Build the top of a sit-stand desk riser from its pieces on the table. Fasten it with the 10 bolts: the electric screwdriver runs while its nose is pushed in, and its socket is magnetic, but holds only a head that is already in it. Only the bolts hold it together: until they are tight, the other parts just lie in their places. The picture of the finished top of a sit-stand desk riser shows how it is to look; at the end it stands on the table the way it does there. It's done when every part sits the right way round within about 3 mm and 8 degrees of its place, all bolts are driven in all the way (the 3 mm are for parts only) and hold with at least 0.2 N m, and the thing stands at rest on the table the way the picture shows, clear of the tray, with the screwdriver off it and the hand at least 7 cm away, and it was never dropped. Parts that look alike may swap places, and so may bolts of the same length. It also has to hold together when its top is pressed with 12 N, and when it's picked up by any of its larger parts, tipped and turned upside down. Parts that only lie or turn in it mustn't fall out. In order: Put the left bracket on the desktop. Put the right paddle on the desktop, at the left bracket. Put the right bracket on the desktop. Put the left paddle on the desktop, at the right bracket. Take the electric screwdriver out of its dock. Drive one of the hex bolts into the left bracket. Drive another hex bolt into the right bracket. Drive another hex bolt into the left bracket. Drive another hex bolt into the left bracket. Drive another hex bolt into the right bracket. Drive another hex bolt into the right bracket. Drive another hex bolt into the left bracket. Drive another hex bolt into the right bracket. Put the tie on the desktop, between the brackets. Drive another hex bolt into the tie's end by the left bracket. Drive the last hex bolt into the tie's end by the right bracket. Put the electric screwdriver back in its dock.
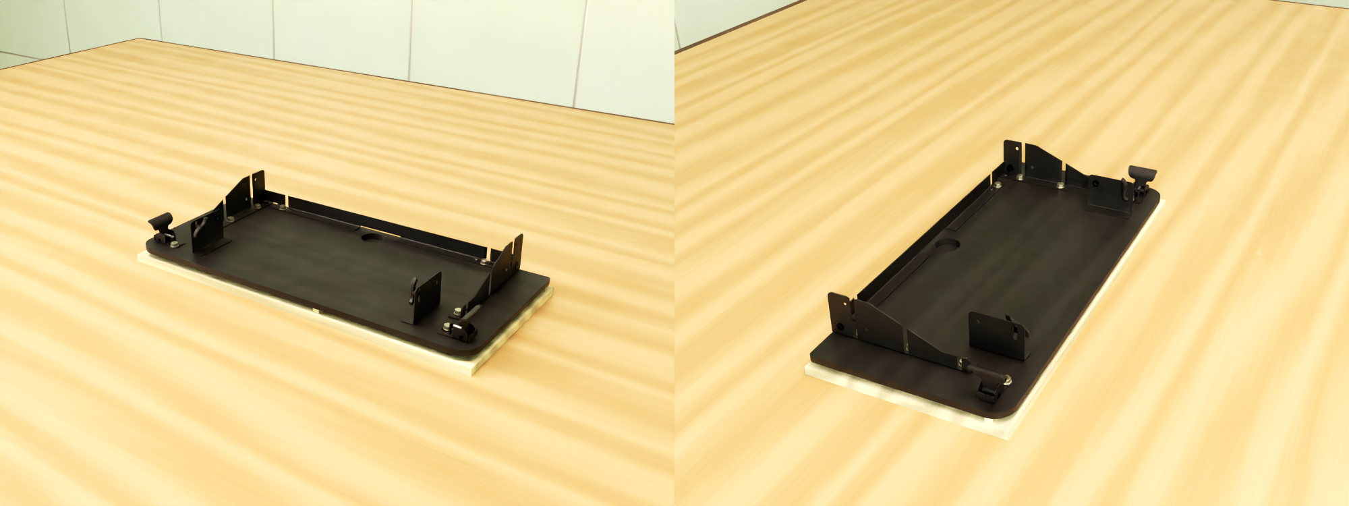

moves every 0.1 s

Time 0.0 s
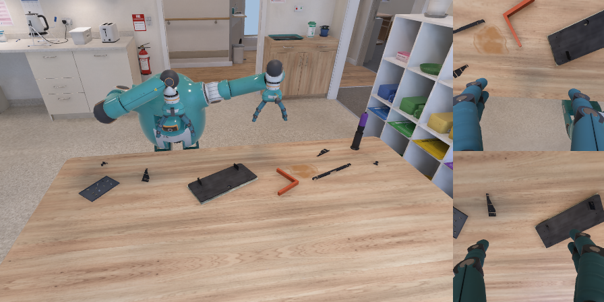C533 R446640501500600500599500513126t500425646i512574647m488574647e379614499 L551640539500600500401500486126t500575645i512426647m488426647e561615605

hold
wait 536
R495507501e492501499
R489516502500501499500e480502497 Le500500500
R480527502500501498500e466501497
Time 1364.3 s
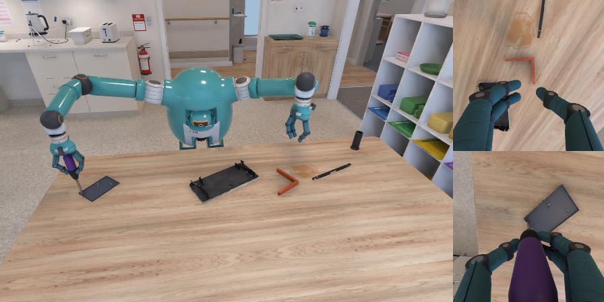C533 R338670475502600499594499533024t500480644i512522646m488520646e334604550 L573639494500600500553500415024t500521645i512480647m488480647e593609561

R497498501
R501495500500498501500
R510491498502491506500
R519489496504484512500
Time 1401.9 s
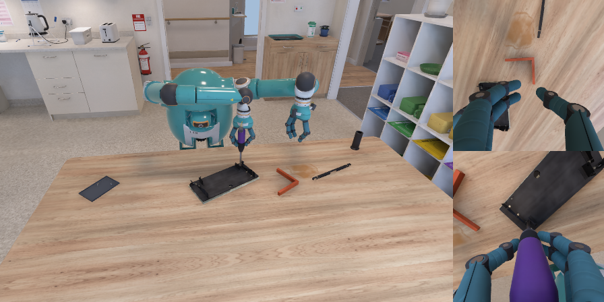C533 R518663518499600505401498513024t500480644i512522645m488520646e444601513 L573639494500600500553500415024t500521645i512480647m488480647e593610560

R500506500500500500500
hold
hold
hold
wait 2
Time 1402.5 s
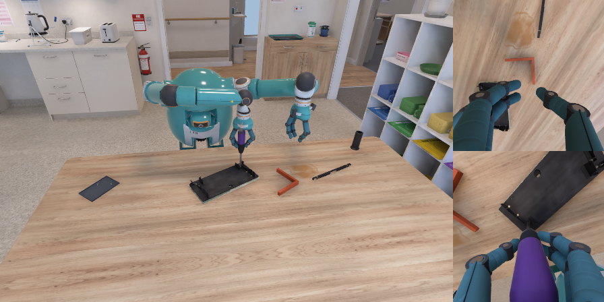C533 R518664518499600505401498513024t500480644i512522645m488520646e444602512 L573639494500600500553500415024t500521645i512480647m488480647e593610560

hold
hold
hold
hold
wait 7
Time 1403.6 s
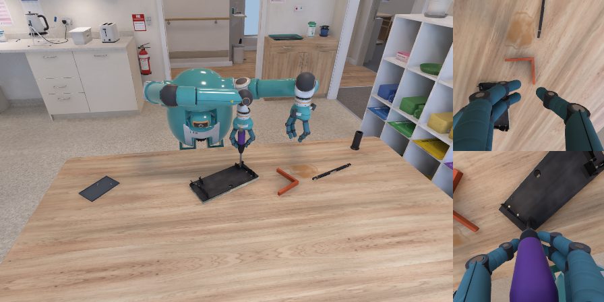C533 R518664518499600505401498513024t500480644i512522645m488520646e444602512 L573639494500600500553500415024t500521645i512480647m488480647e593610560

hold
hold
hold
hold
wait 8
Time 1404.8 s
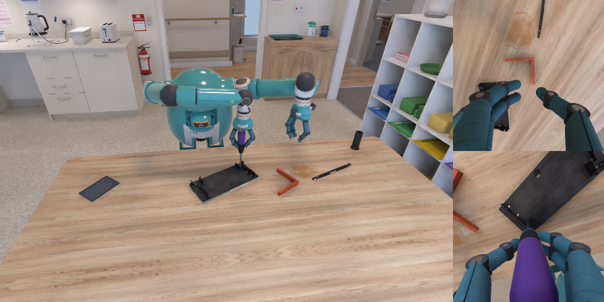C533 R518664518499600505401498513024t500480644i512522645m488520646e444602512 L573639494500600500553500415024t500521645i512480647m488480647e593610560

hold
hold
hold
hold
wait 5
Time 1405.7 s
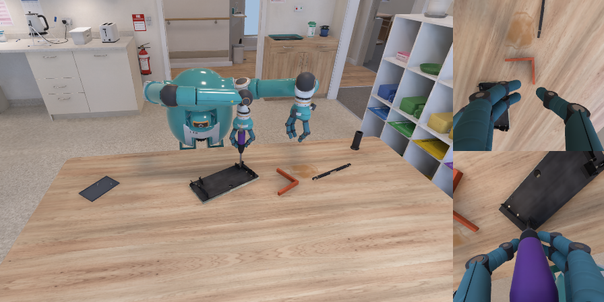C533 R518664518499600505401498513024t500480644i512522645m488520646e444602512 L573639494500600500553500415024t500521645i512480647m488480647e593610560

hold
hold
hold
hold
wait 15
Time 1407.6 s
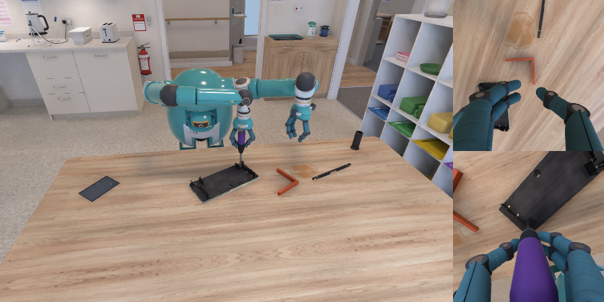C533 R518664518499600505401498513024t500480644i512522645m488520646e444602512 L573639494500600500553500415024t500521645i512480647m488480647e593610560

hold
hold
hold
hold
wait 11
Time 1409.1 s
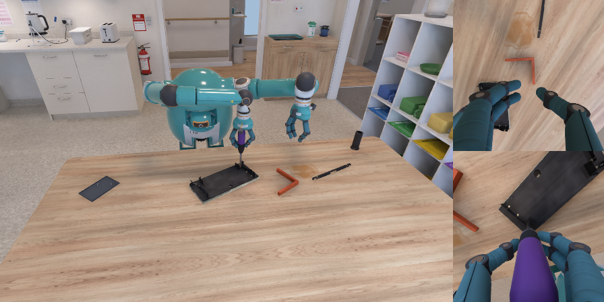C533 R518664518499600505401498513024t500480644i512522645m488520646e444602512 L573639494500600500553500415024t500521645i512480647m488480647e593610560

hold
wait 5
Rt500526488
hold
hold
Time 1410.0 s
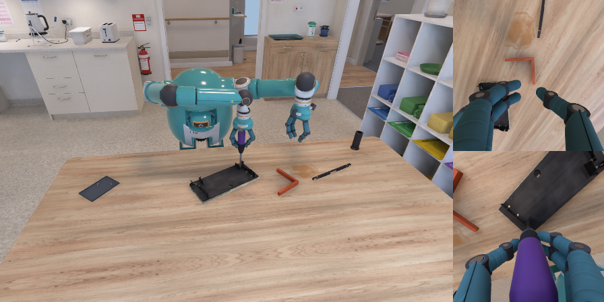C533 R518664518499600505401498513024t500480644i512522645m488520646e444602512 L573639494500600500553500415024t500521645i512480647m488480647e593610560

hold
hold
hold
hold
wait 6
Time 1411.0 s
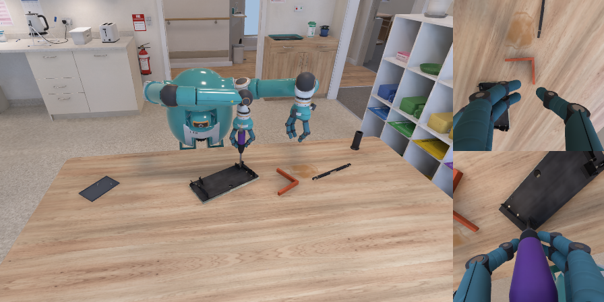C533 R518664518499600505401498513024t500480644i512522645m488520646e444602512 L573639494500600500553500415024t500521645i512480647m488480647e593610560

hold
hold
hold
hold
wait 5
